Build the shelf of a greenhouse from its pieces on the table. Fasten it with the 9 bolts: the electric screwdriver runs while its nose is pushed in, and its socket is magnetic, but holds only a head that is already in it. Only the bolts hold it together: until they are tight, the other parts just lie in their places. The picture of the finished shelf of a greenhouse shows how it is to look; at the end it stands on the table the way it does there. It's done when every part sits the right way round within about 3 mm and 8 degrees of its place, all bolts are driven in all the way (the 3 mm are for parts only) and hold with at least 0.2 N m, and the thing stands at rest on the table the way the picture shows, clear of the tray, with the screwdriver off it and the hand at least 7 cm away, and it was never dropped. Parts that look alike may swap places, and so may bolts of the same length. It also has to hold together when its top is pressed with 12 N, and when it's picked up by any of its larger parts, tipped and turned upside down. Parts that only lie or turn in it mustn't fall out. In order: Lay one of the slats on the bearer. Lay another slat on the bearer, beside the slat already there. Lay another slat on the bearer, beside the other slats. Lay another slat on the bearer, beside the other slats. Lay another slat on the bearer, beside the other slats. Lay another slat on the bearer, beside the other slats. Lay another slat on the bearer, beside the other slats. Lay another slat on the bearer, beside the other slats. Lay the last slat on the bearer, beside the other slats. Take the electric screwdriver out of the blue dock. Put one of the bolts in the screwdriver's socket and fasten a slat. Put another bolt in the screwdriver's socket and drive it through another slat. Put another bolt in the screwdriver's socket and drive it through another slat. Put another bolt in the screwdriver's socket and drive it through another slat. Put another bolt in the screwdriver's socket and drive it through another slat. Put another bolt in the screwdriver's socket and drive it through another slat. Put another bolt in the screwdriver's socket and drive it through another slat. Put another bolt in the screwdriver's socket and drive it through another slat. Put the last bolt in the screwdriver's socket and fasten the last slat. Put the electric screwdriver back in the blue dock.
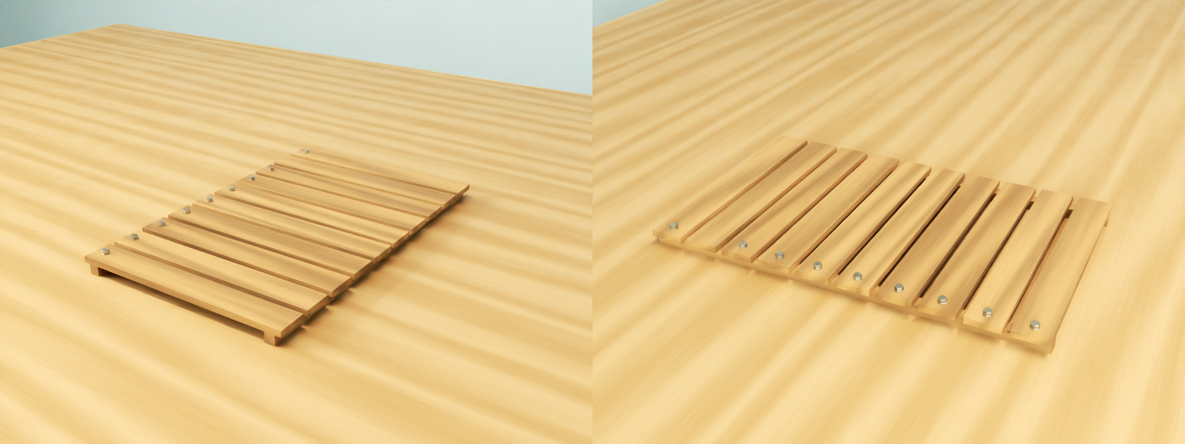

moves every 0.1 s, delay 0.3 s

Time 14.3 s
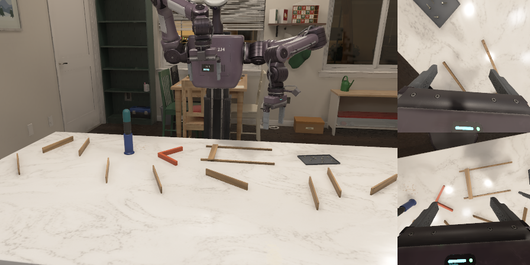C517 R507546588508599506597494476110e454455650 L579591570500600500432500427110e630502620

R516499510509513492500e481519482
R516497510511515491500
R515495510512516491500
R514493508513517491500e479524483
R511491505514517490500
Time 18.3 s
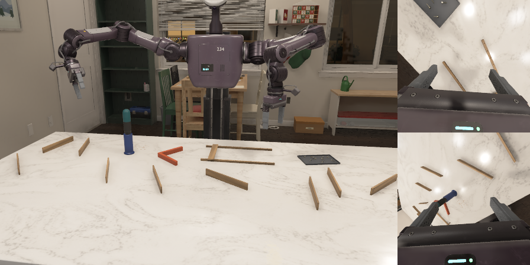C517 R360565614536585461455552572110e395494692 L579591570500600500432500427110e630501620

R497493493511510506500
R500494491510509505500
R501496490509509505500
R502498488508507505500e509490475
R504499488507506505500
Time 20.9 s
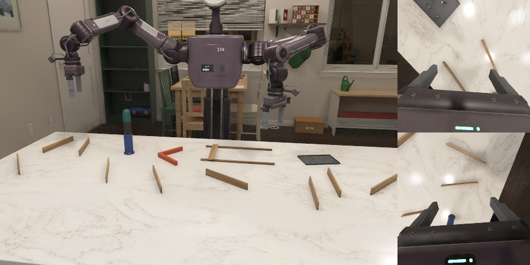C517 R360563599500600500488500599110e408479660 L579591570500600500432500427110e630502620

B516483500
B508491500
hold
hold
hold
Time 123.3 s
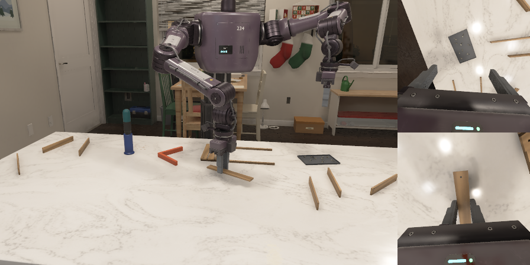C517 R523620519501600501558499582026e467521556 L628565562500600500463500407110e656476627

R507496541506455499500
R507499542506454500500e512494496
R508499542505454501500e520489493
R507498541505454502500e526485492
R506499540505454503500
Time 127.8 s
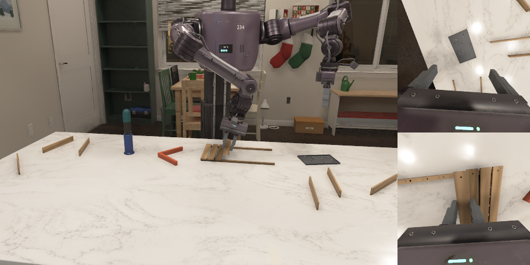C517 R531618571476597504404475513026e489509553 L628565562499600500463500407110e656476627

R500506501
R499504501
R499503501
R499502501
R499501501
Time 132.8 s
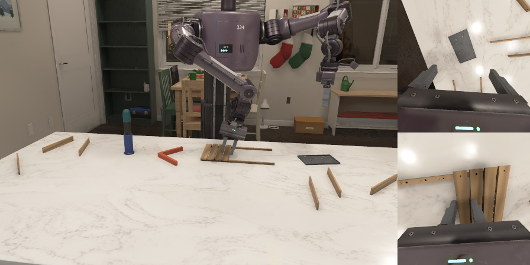C517 R531622571477597503404477514030e489511554 L628565562499600500463500407110e656476627

R496469504498500486500
R498480503498500490500
R499491502
R500498501500500499500
hold
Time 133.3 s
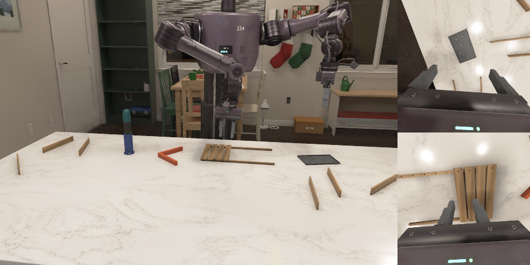C517 R530604572494600501401494514038e470499552 L627565562499600500463500407110e656476627

hold
hold
hold
hold
hold
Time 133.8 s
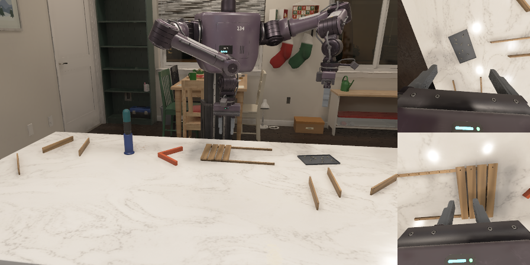C517 R530601572500600500401500514038e467498552 L628565562499600500463500407110e656476627

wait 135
L499499501500500500469
R496497497500501500500 L503503502500498500500
R491493492500503500500 L508508504500495500460
R484486485500506500500 L516515506500490500460
R476480479500508500500 L524522508500485500460
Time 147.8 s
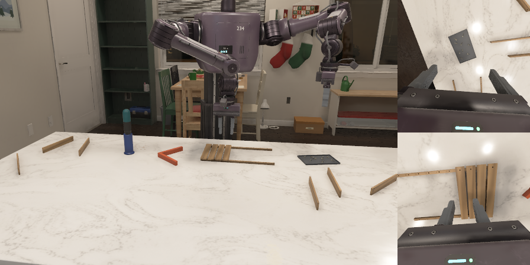C517 R529601572500600500401500514038e467498552 L628565562499600500463500407110e656476627

R471477475500510500500e465482512 L530528509500483500460
R469475474500511500500 L533531510500482499460
R469475472500512500500 L534532509499481499460
R469476471500512500500 L534532509499480500460
R469475471500511500500 L535531510500480500460e504519506
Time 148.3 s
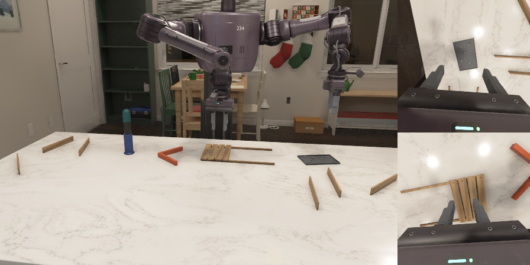C517 R520593562500600500404500526038e454492556 L638575565499600501484500401074e659482632

R468475471500511500500e479486516 L535531510500481499471e503522505
R468475471500512501500e484482515 L534532510500481499500
R468474472500512501500 L535533511499480499500
R470474473500511500500e489488512 L534532510499481500500
R472477473500510500500e495484509 L531530508500482500500
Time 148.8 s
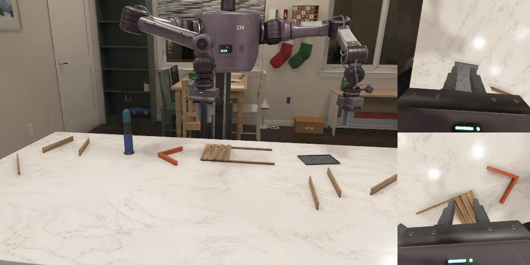C517 R504579546501600500412501547038e437485565 L658593570499600500521500402019e662492637

R477482478500508500500 L524524505500485499500
R485488484500506501500 L516515504500490499500
R491493492 L508506503499495500500
R496497498499501500500 L502501502499498500500
hold
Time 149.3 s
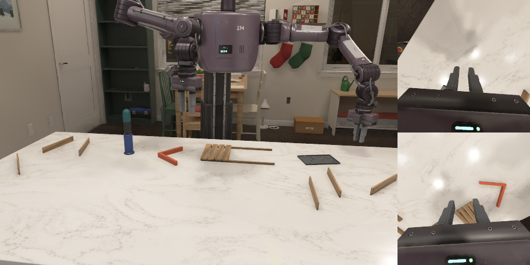C517 R489567531501600500423500563038e431478572 L675611575500600501553501415018e661499635

L499499501
hold
hold
hold
hold
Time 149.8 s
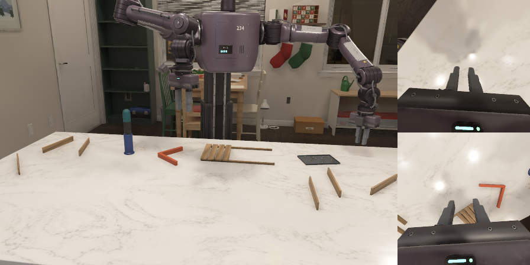C517 R487565528500600500425500566038e430477573 L677613576500600500557500418018e661500635

B500501499
B499504492
B497509480
B496515468
B495520458
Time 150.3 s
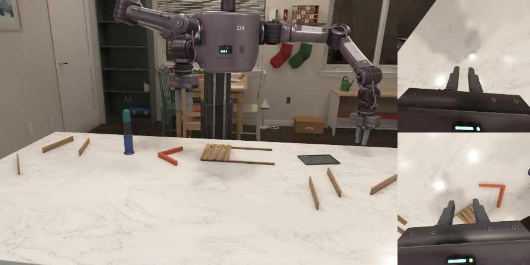C517 R487565529500600500425500566038e430477573 L678613576500600500557500418018e662500635

B494524449
B493528440
B492532433
B492534429
B492535425
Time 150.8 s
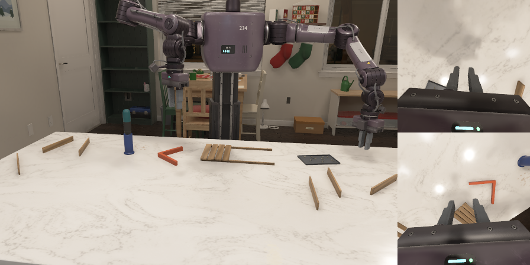C517 R477565541500600500436500577038e428477591 L673613559500600500544500410018e666500622

L500499501 B492536423
B491536423
B491535425
B492533430
B493530435
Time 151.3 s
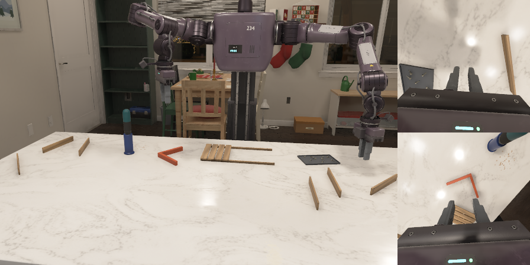C517 R465565568500600500460500591038e432477628 L658613530500600500517500401018e669500594

B494527442
B494523450
B495519460
B496514471
B498508483
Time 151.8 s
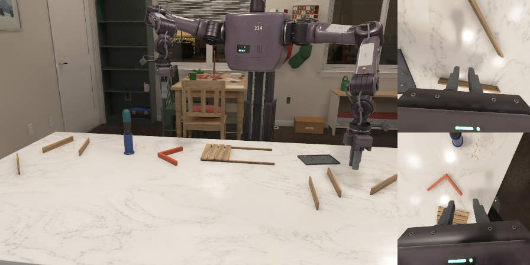C517 R461565592500600500482500598038e444477662 L640613511500600500493500400018e664500567

hold
hold
hold
hold
hold
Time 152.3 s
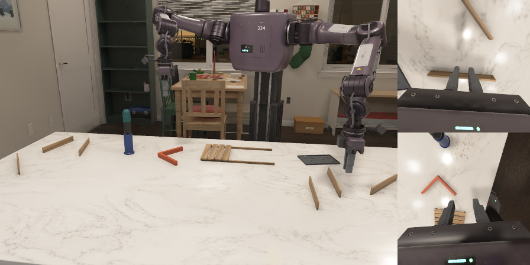C517 R461565602500600500491500600038e451477673 L631613504500600500484500401018e661500558

hold
hold
hold
hold
hold
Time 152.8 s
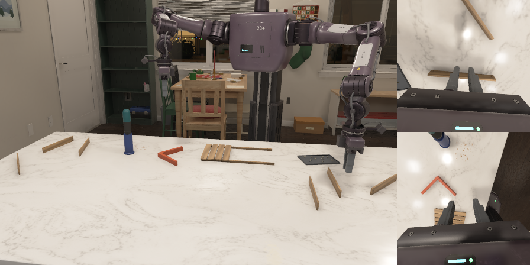C517 R461565602500600500491500600038e451477673 L631613504500600500484500401018e661500558

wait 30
L499499501500502500500
L498499500500510500500
L495500499500519500500
L492502498500529500500
L490503497499538500500e489504494
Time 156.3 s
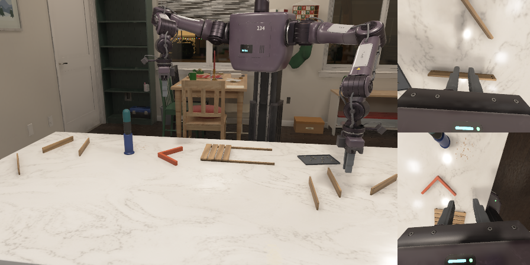C517 R461565602500600500491500600038e451477673 L631613504500600500481500402018e661500558

L491503497499541500500
L491503498500541500500
L490502497500541500500e487503494
Re500500497 L489502496500541500500
L490502497500541500500e488505495
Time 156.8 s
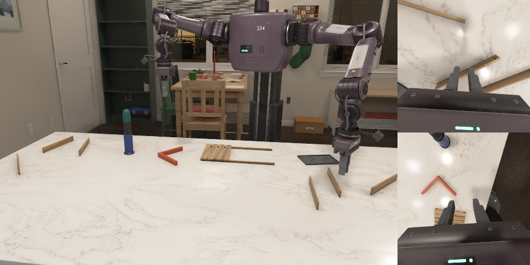C517 R461565602500600500491500600038e451477673 L627615502500600500426500433018e657501556

Re500497496 L490502497499539501500
L494503499500532500500e492509498
L494501498499522500500
L500510502500511500500
L498513500
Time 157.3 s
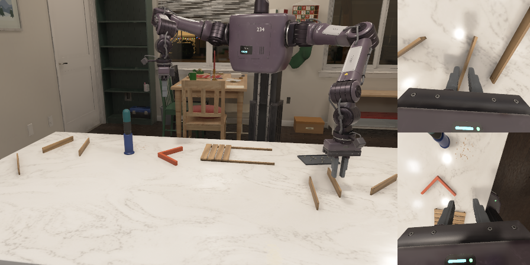C517 R461565601500600500491500600038e451478673 L621616499500600500400500502018e651501553

L501513501
L502509500
L505505500
L507502501
L507500501
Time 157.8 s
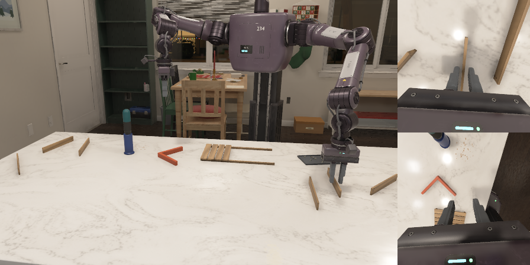C517 R461565602500600500491500600038e451478673 L621622499499600500401499516018e648506552

L505500500500500500505
L503501500
L501503501500500500513
L501504501
L501503501499500500509
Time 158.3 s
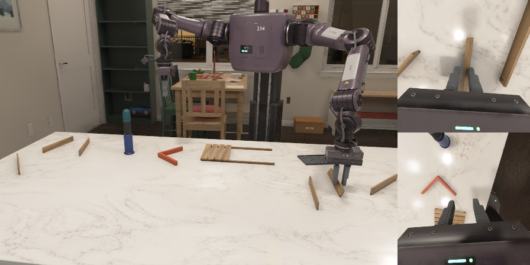C517 R461565602500600500491500600038e451478673 L623624498499600500401499516018e649507552

L501503501
L501504501
L500504501
L500503501500500500495
hold
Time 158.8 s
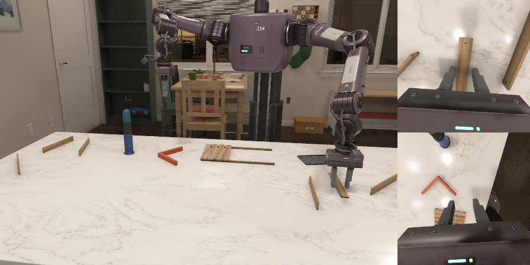C517 R461565602500600500491500600038e451478673 L624626498499600500401499516036e648508552

L500500501
hold
L499500501500500501495
L500500501500500500500
L499500501500500500495
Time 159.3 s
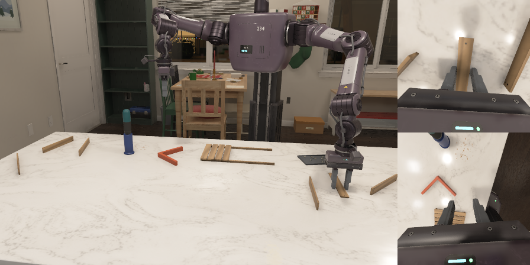C517 R461565602500600500491500600038e451478673 L624627498500600500401500516031e647509552

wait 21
L500500501
hold
hold
hold
hold
hold
hold
hold
hold
L500498501
L500493501
L499485502
L495478506
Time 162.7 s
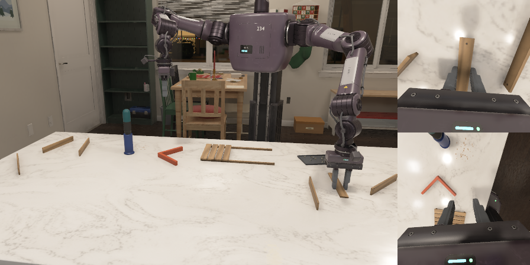C517 R461565602500600500491500600038e451478673 L624627498500600500401500516026e647509552

L488475513500500501500
L479477520501500502500
L471482527501500503500
L466488531501500503500
L464494534501500503500e498497499
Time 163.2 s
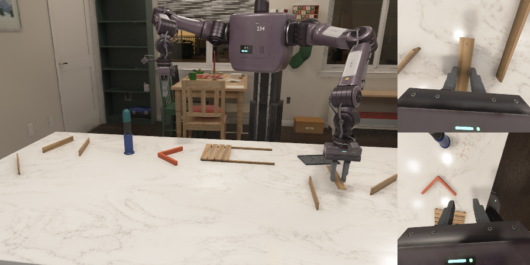C517 R461565602500600500491500600038e451478673 L622621499499600500401499516026e652504553

L463497535501499503500
L463499536501499503500
L463499536501500503500
L462498535500500504500
L461498534500500504500e486503494
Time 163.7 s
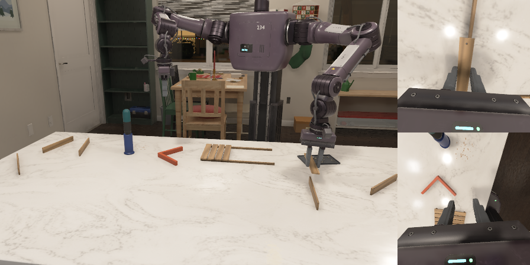C517 R461565602500600500491500600038e451477673 L602614516494600501401493516026e655501554

L462499535501500503500
L461499536501500503500
L461500535501500504500
L462500535501500504500
L462499534501500503500e472506493
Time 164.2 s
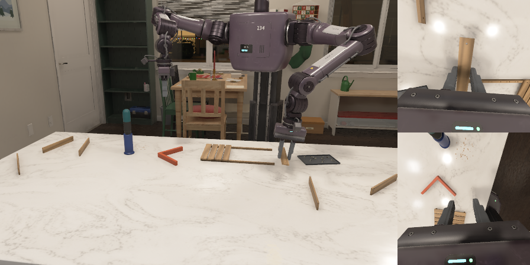C517 R461565602500600500491500600038e451477673 L581613535488599502402487515026e649504552

L463500534500499503500
L462500535500500504500
L463501535501500503500
L465501533501500503500
L469502529500500503500
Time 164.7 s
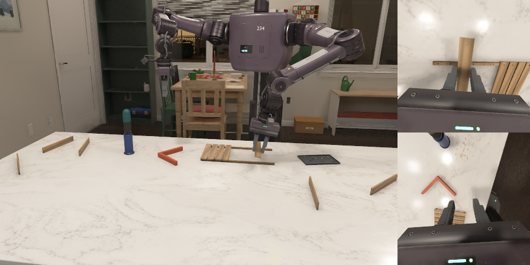C517 R461565602500600500491500600038e451477673 L559613553481598503403481514026e636508549

L476504522500500503500e475508502
L486507513
L494507506
L499505503
L501503501
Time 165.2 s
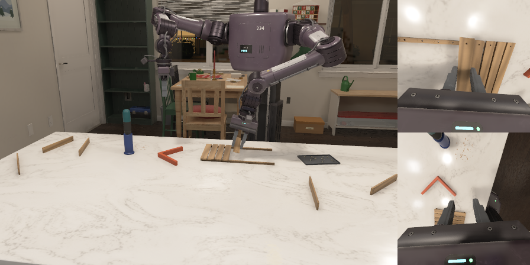C517 R461565602500600500491500600038e451477673 L540615569476597503404476514026e621514548

hold
hold
hold
hold
hold
